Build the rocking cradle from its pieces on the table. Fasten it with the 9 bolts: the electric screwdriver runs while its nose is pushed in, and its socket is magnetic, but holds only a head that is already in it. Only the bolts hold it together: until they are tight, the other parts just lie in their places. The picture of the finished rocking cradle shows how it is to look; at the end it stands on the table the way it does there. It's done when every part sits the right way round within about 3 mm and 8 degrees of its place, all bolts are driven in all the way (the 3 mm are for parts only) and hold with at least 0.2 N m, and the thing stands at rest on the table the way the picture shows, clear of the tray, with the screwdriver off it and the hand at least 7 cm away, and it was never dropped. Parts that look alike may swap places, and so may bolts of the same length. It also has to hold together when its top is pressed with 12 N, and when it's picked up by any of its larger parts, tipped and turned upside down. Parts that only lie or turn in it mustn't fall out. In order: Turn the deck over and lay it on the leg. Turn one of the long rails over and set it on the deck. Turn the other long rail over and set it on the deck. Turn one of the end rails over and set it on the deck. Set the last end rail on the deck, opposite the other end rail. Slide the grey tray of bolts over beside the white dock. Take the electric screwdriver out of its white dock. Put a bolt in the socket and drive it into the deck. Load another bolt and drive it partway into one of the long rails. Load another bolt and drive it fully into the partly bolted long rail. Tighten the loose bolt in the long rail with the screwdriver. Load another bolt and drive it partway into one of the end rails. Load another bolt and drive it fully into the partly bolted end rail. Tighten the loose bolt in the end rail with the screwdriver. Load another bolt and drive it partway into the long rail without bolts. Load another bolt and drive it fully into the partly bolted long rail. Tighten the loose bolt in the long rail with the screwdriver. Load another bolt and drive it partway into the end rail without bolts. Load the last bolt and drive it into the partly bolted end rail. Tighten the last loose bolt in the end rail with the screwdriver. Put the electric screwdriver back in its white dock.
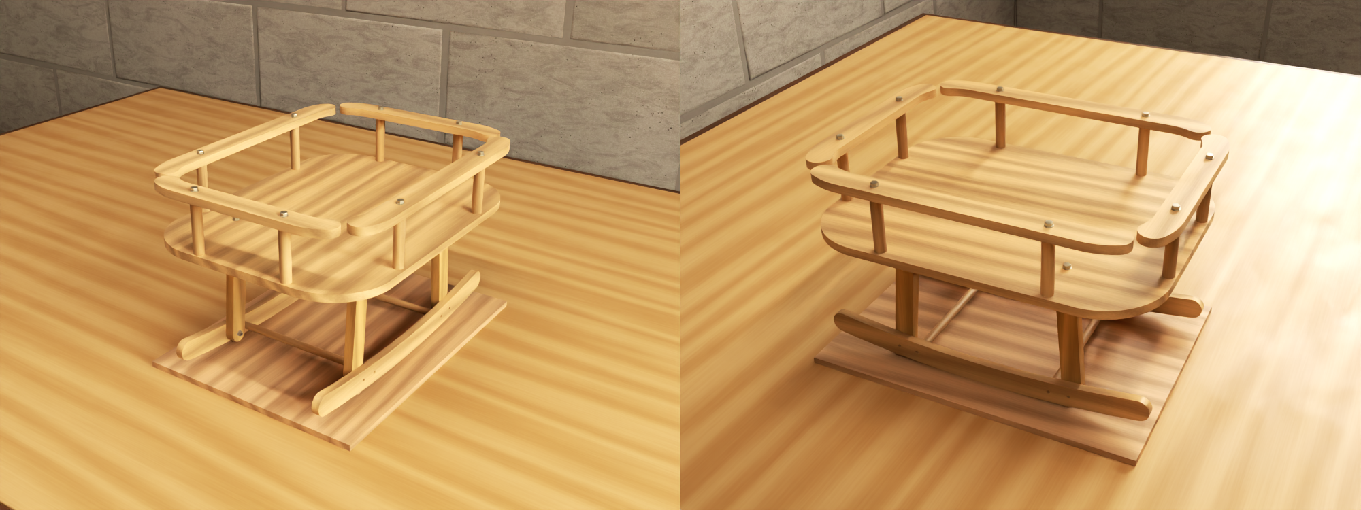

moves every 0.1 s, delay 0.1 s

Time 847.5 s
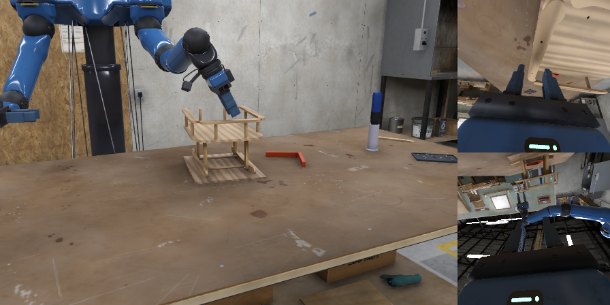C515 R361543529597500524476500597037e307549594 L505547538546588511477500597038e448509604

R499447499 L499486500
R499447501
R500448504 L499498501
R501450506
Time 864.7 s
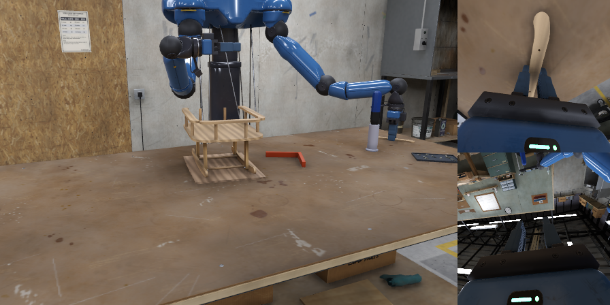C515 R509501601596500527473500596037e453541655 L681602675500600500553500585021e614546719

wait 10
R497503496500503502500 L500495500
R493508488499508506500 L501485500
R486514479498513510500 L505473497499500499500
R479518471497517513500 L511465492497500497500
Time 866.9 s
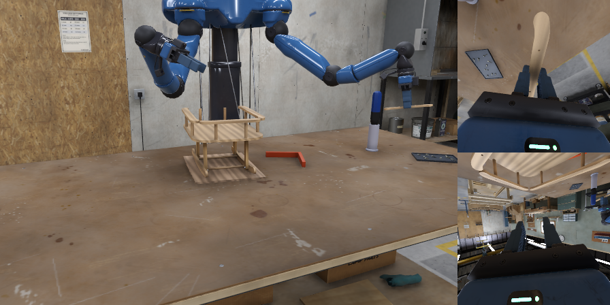C515 R473519569577547457542514590037e440541657 L687558657515598489550502587020e620530707

R446509482498520513500 L486464465495497499500
R444506485498520513500 L480467463496497499500
R445503489498519512500 L475470464496496500500
R447501492498518512500 L472473465496496500500
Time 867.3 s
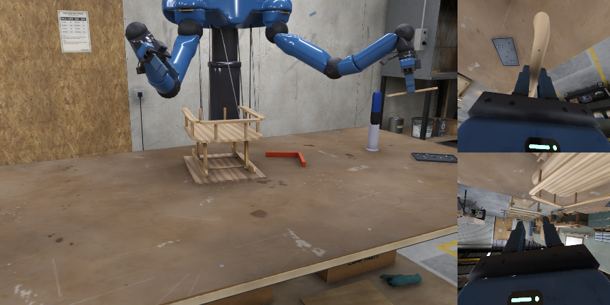C515 R449523561550558436563527573037e435541658 L680542640518597483545507589020e618522698

R448499494498518512500 L470474465496497501500
R445496497498518512500 L466474464496497502500
R445494501498518512500 L463476464496496502500
R445494504498518511500 L463479466497496502500
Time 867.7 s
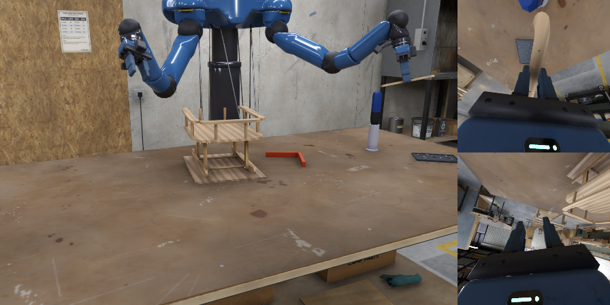C515 R425522559520562424574542553037e431541659 L666531624517596479540513591020e611516689

R446494508499518511500 L462481468497496503500
R446491513499518511500 L461482468497496503500
R449489517499517510500 L459483469497496503500
R451488518499516510500 L457484471498496504500
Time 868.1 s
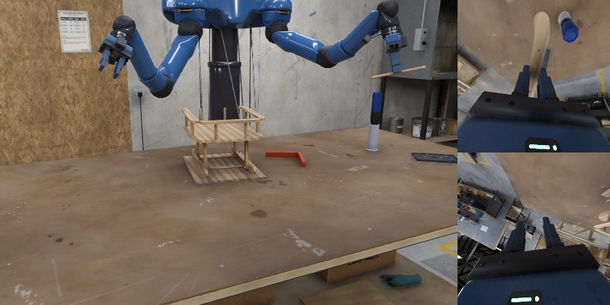C515 R400519563488561422577555532037e427541660 L649523609516596476533518593020e603509680

R459490516499513509500 L457484473498496504500
R471492512500510506500 L459485475498496504500
R483495507500506504500 L457487478498496504500
R494498503 L454489480498496504500
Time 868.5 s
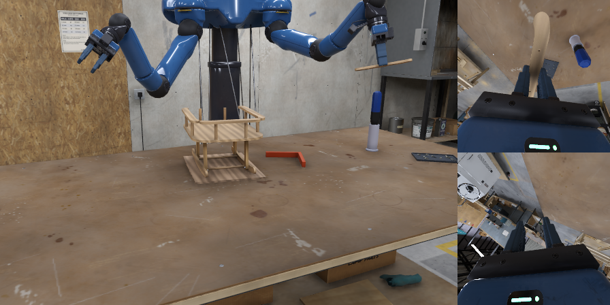C515 R384515569468558425575564517037e425541661 L630516597512596474526523594020e594502673

R499500501 L451491481499496504500
R500500500500501500500 L449491482499496504500
L448492483499496504500
L449494484500496504500
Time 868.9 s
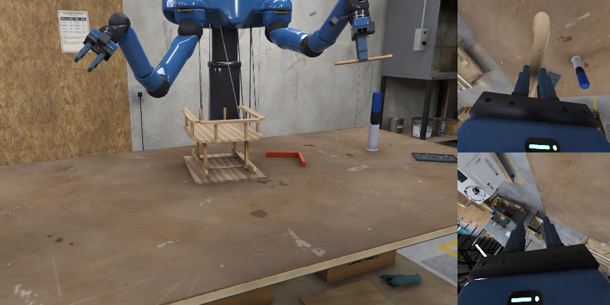C515 R383515569466558426575565516037e425541661 L608512588508596473518526595020e582499669

L450495487500496504500
L448497490500496504500
L446500493500496505500
L444502495501496505500
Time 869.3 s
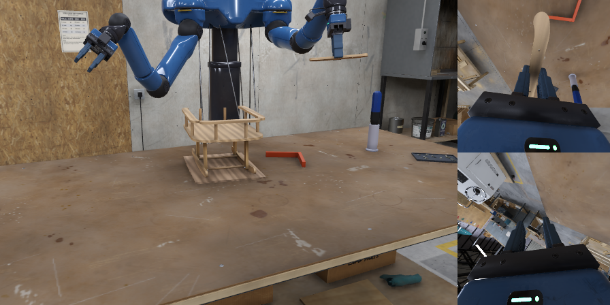C515 R383515569466558426575565516037e425541661 L588511583505596473511526596020e573496666

L444504497502496504500
L445504499502496503500
L446504501501496504500
L445505502502496504500
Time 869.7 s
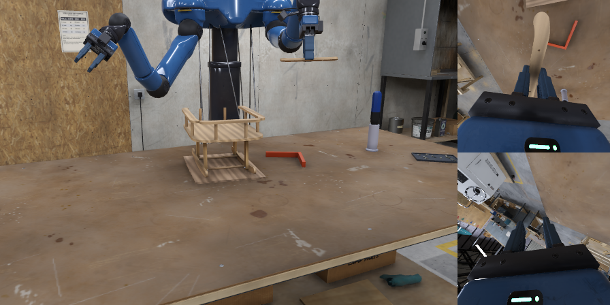C515 R383515569466558426575565516037e425541661 L560512581501597476502524597020e558496665

L447506504502496503500
L448507507502496503500
L449508509503496503500
L450508510503496503500
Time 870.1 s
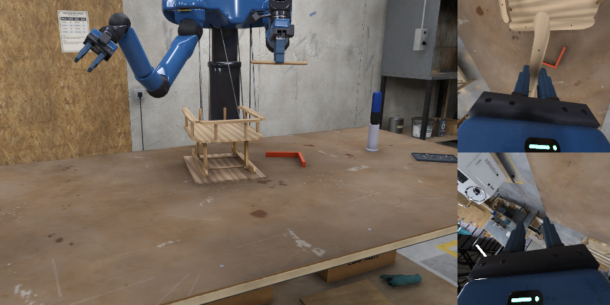C515 R383515569466558426575565516037e425541661 L536516583498598479495521598020e545496666

L451509511503496503500
L452511512504495502500
L453514515504495502500
L453517519504496501500
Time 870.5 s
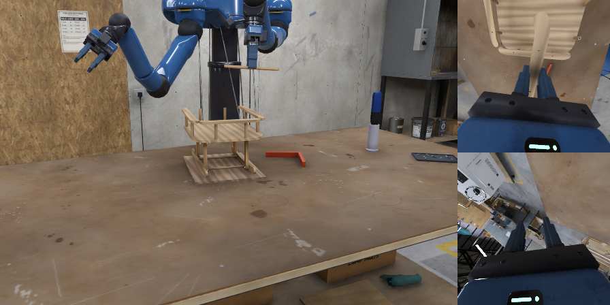C515 R383515569466558426575565516037e425541661 L517520586496598483488516598020e537495667

L454522522504496501500
L457525525504496501500
L462529527505496500500
L468533527506496499500
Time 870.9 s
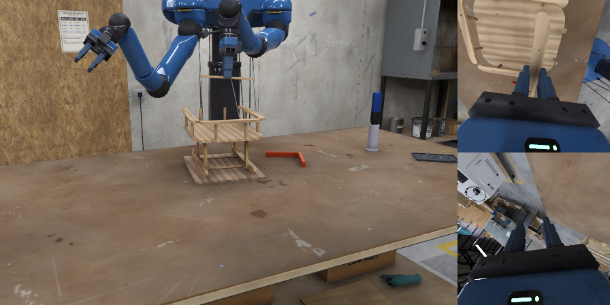C515 R383515569466558426575565516037e425541661 L494531597496599489480510598020e524504673

L476537524506497498500
L486540520506499498500
L494536514504499498500
L500526508502499499500
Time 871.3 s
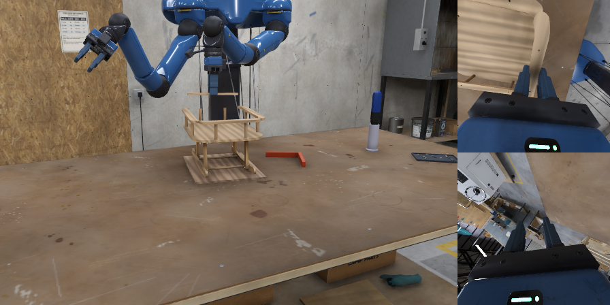C515 R383515569466558426575565516037e425541661 L485546606499600497477502597020e520510677

L502515504501500500500
L501506501501500500500
hold
hold
